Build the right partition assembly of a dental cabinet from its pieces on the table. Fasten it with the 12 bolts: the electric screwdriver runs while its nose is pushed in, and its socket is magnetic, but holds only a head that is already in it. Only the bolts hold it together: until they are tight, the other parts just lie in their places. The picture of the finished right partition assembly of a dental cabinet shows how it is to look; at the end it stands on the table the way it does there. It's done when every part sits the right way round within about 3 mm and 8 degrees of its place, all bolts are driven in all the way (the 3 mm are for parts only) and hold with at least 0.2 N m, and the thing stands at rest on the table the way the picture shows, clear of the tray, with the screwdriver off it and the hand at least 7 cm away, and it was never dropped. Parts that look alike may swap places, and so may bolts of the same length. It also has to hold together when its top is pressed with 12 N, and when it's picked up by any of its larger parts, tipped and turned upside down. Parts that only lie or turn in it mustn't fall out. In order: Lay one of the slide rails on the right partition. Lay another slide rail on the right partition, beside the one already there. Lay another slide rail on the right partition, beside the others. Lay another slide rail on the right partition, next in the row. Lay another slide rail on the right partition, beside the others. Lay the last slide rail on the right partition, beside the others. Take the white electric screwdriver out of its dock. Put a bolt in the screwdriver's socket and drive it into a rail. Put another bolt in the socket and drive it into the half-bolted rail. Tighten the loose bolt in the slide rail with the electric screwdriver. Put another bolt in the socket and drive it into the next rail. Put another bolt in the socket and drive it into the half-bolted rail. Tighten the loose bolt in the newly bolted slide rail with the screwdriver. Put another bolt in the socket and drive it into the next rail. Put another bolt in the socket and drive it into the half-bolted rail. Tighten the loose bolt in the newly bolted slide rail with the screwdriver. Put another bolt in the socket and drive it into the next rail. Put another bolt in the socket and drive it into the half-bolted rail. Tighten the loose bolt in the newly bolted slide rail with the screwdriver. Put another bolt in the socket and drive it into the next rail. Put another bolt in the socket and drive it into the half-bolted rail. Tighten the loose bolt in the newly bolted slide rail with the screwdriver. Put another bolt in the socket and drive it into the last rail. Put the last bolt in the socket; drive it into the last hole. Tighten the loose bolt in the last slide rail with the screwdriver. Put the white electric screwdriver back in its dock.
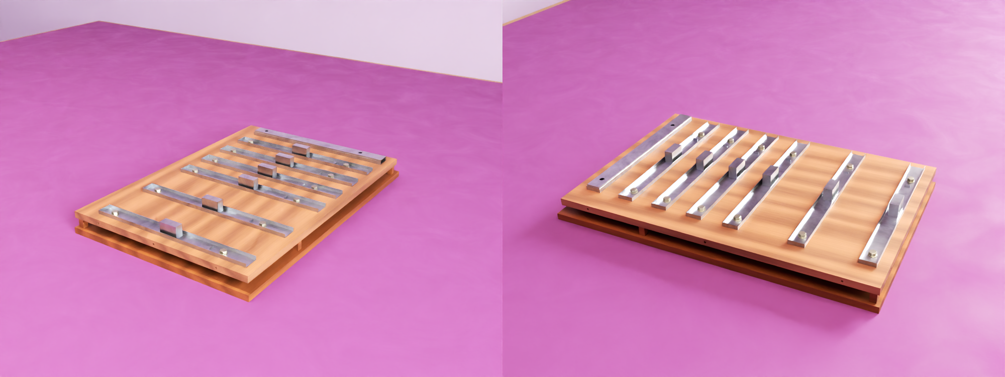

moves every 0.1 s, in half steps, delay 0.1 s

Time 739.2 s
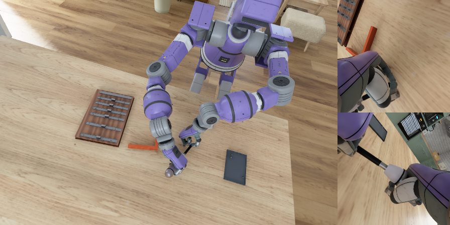C554 R537721331487593467586494449000t535564602i520538568m506536568r491533562e516679430 L559722363527586457584457465000t519461607i519449608m507455563r490457556e632647391

L510506514510508514500m500500501r500500501
L512506515518520535500e575532485
Rm499507491 L514506515526530555500t500497498m500500502
L515508511526534568500r500500501
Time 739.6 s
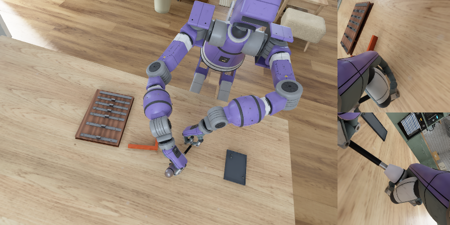C554 R537720331487593466586494449000t535564602i520538568m505536568r491533562e516678430 L560724367493595469584489447000t519461606i520448608m507455564r490457556e647655388

L513510504522532566500
L509506499512518540500m500500501r500501501
Lr500501501
hold
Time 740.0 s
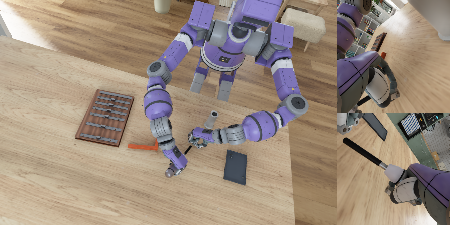C554 R537721331487593466586494449000t535564602i520538568m505536568r491533562e516679430 L560724367467592478578513438000t519461606i520449608m507455565r490458557e659671390

Lr500500501
Ri500508489
L501500498t500495498i500504498
Rm500507492 L497498495494498498500t501494497i501505497m500500499r500500499
L494496492491496495500r500499498
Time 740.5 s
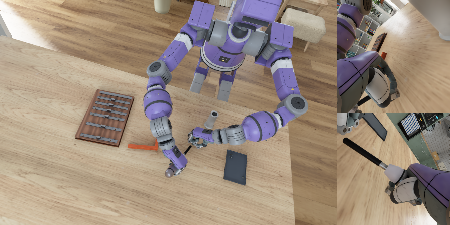C554 R537721331487593466586494449000t535564602i519538568m505536568r491533562e516679430 L560725366468592476578511439000t519460606i520448608m507455565r490458558e658670390

Ri501508489 L493496489489494494500i501506496m500500498e494474494
L494496492491494495500
Lt500494497
L499498497498500499500r500500499
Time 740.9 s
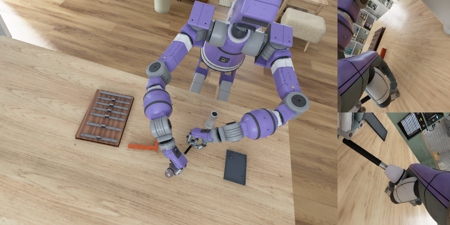C554 R537720331487593466586494449000t535564602i520538568m505536568r491533562e516679430 L559724365472591470580506441000t519460606i519449608m507455563r490457556e657666389

Rm501507492 L501500498
hold
Ri502508489
hold
Rr499508492
hold
hold
Rm500507491
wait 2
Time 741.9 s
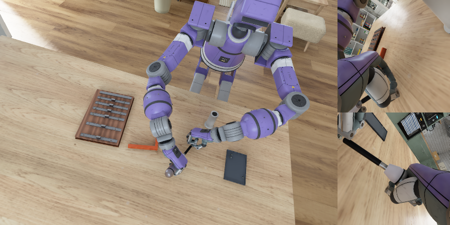C554 R537721331487593466586494449000t535564602i520538568m505536568r491533562e516679430 L559724364472591470580505441000t519460606i519449608m507455563r490457556e657666389

Ri501508489m499507492
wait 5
Rr500509493 L499498502501504517500t500490494i502509494
L497494501501514542500i502510493
L501492498501518561500t500489493
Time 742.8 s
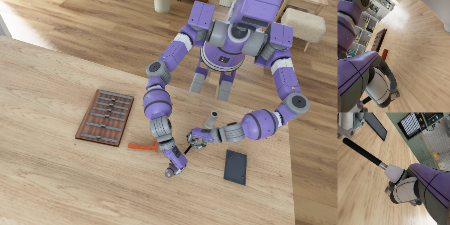C554 R537720331487593466586494449000t535564602i520538568m505536568r491533562e516679430 L558723365458586472576517437000t518460606i519449608m507455563r490457556e661673391

L502494494503516568500
Ri500508489m500507492 L503500492505510556500t501489494
L499502491505506531500
L496500494t503490494
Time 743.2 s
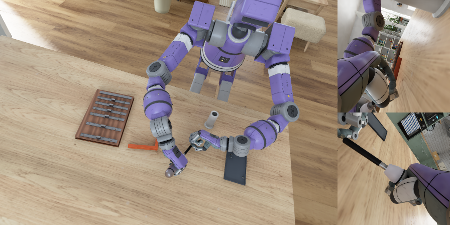C554 R537720331487593466586494449000t535564602i520538568m505536568r491533562e516679430 L557722364427565479559544432000t517459606i520450607m507455563r490457556e663692398

L496498494501500503500t502490494i501510494
L497498497503500499500
L498500499505502497500e492488493
Ri501508488r499508492 L498500499509506490500t502491495i501508495
